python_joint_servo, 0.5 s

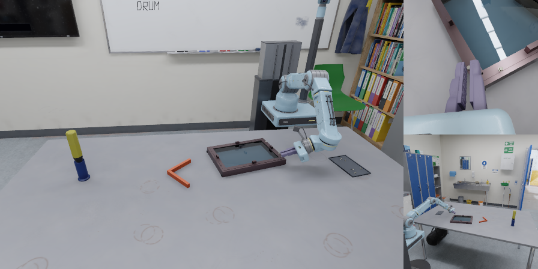R joints 9 65 -2 64 -95 88 -80, 677 -291 823, -17 -90 -41, -98 18 1, 6. Torso joints 430. Base. Camera 1537 -765 1414, -87 11 -48, 12 99 0
arm.servo_j([0.162, 1.141, -0.036, 1.114, -1.663, 1.542, -1.394])
arm.gripper.move(0.006)
torso.move(0.430)
base.move(0.000, 0.000, 0.000)

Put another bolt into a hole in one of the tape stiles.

arm.servo_j([0.177, 1.164, -0.039, 1.107, -1.665, 1.518, -1.374])
arm.gripper.move(0.000)
